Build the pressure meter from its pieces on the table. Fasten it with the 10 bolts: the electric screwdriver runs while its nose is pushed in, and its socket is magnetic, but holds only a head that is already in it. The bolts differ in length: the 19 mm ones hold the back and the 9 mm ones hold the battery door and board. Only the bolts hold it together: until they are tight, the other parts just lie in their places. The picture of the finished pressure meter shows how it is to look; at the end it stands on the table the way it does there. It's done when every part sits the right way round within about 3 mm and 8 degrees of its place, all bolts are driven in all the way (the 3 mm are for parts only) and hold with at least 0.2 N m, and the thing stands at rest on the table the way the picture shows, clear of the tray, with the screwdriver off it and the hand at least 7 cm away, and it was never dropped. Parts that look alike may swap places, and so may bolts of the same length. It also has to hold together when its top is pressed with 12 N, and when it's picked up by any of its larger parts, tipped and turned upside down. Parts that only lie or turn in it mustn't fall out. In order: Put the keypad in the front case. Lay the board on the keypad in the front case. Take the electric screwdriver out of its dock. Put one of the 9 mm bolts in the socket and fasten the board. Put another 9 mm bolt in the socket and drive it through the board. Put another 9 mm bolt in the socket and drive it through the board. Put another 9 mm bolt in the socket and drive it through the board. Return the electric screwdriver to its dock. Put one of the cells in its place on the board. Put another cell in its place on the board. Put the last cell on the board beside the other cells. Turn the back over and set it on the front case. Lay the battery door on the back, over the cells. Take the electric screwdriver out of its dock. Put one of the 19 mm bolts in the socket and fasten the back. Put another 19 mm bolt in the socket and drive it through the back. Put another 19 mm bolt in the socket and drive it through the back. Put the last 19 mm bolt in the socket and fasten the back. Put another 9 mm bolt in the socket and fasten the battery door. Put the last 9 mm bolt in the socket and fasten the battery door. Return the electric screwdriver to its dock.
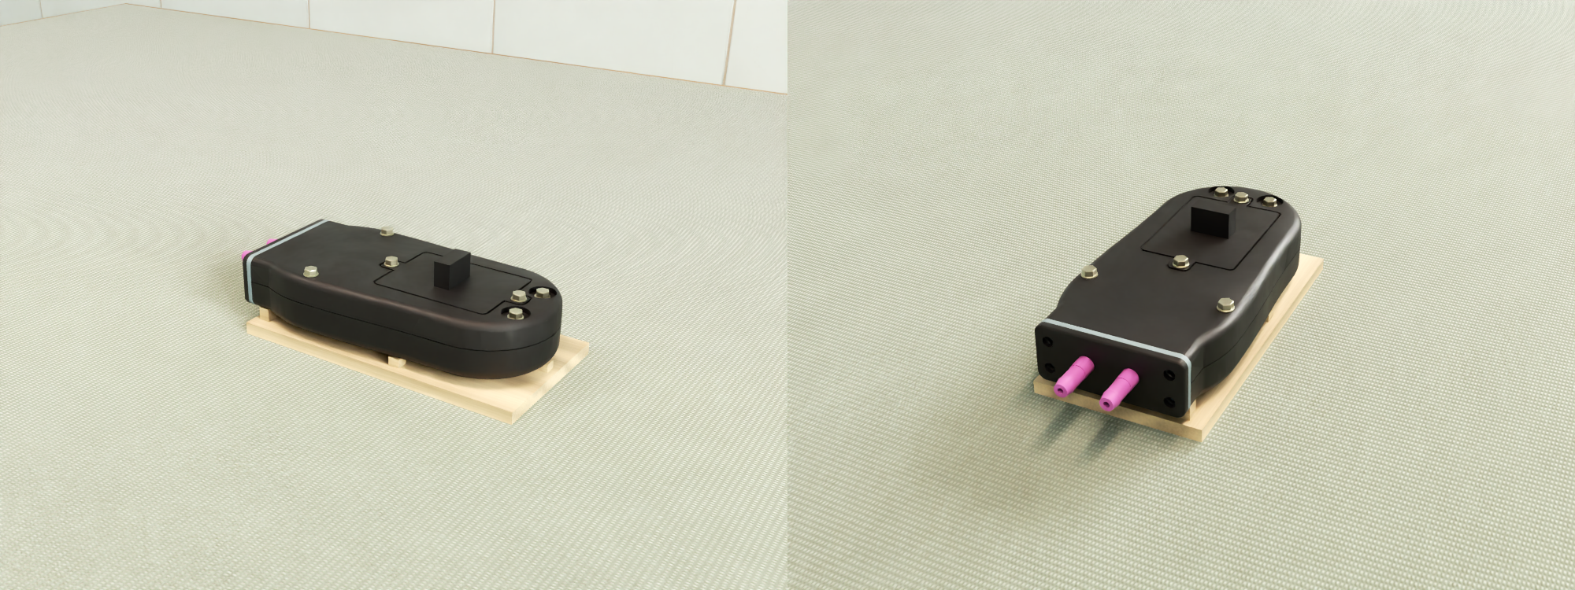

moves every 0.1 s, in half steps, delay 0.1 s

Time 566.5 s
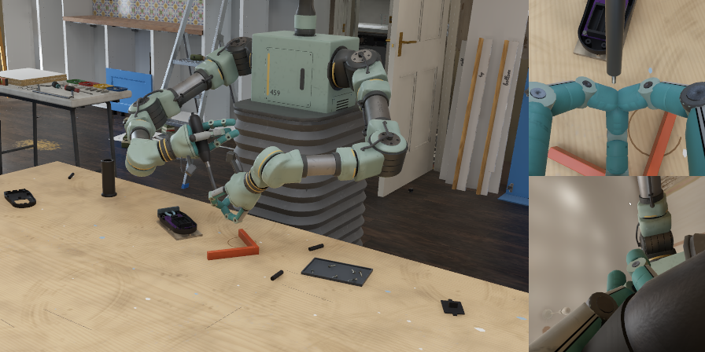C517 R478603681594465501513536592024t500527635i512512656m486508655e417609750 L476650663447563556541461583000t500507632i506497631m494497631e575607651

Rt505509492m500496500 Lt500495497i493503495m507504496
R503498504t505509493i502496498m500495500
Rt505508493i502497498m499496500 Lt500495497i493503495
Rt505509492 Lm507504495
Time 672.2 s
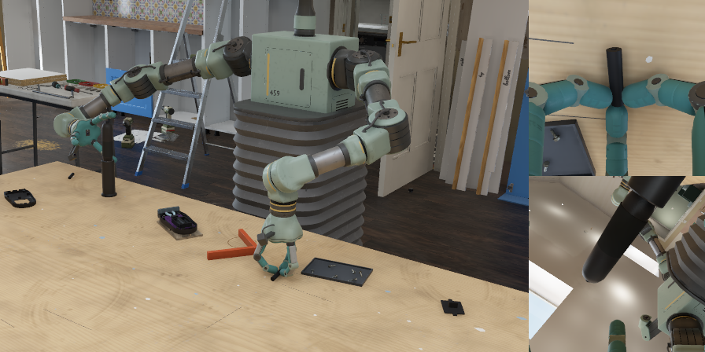C517 R377634768562500422578500562142t500418646i571541647m429541647e400597825 L513674620500600500400500501008t500513632i510493633m491495631e575593646

hold
L502490500
L500476500m502501498
L500456500
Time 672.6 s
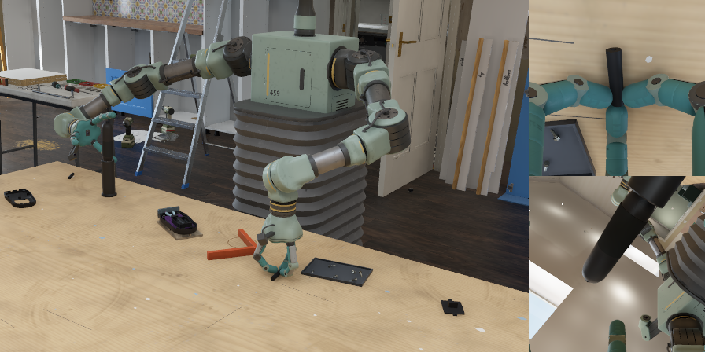C517 R377634768562500422578500562142t500418646i571541647m429541647e400597825 L513673620500600500400500501008t500513632i510493633m491495632e575592646

L500436502m501501499
L502422502
L502416502
L502424502i498505498
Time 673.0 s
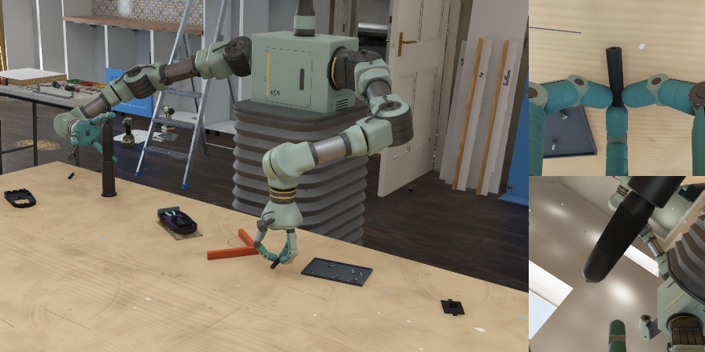C517 R377634768562500422578500562142t500418646i571541647m429541647e400597825 L512663620500600499400500501007t500513632i510493633m492495631e577586645

L500438502
L502456502
L502474502
hold
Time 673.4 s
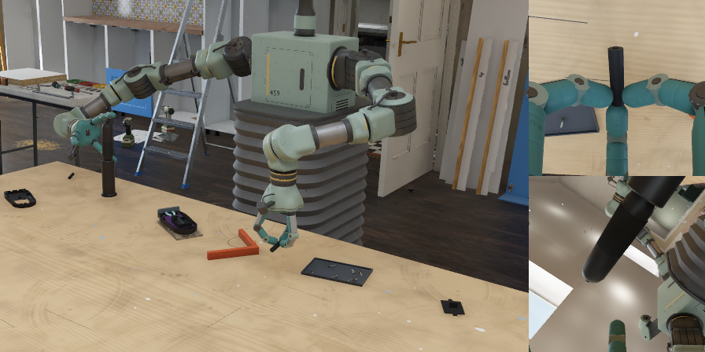C517 R377634768562500422578500562142t500418646i571541647m429541647e400597825 L512655621500600500400500501007t500514632i511494633m492495631e578582644

hold
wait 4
B500499500
B499490499
B497478498
